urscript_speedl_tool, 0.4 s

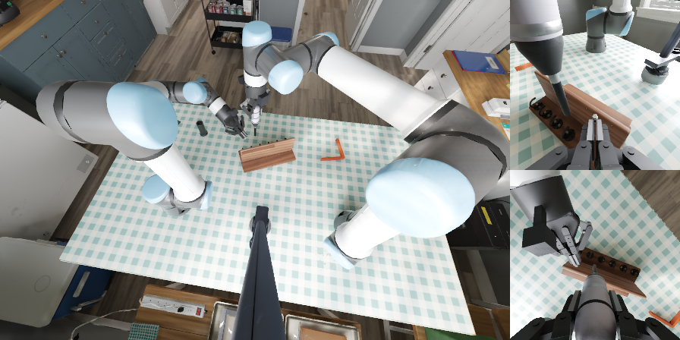R 2 529 509, -1 100 2, 80 -1 60, 35. L -59 672 505, 66 54 -52, -62 0 -78, 2. Camera 842, 0 91 42, 100 0 0

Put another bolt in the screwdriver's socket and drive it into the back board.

speedl(in_tool([0.026, -0.059, -0.081, 0.02, 0.00, -0.21]), a=5) # right
rq_move(176) # right
speedl(in_tool([0.001, -0.007, -0.007, 0.01, -0.03, 0.02]), a=5) # left
rq_move(254) # left
